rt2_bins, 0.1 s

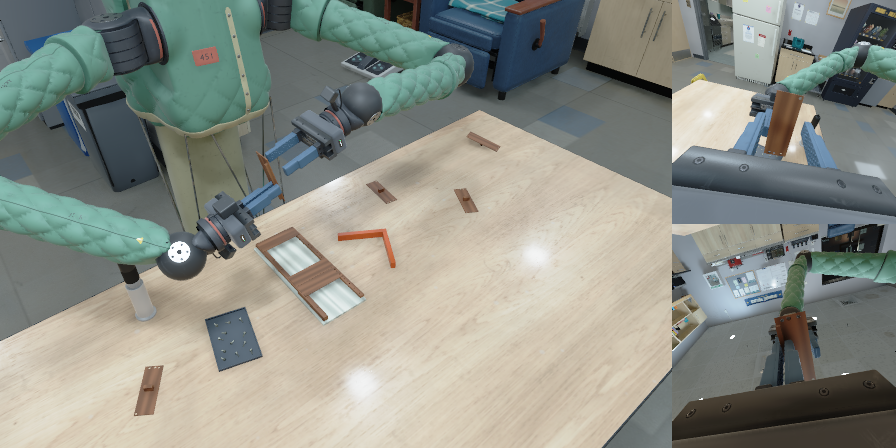R 715 -204 1105, 0 97 25, -100 0 0, 4. L 699 -170 1148, 0 -97 -24, -100 0 0, 51. Base. Camera 1422 -591 1693, -61 46 -65, 62 78 -2

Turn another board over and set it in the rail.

0 128 128 128 128 128 128 255 128 126 127 128 128 128 138 128 128 128
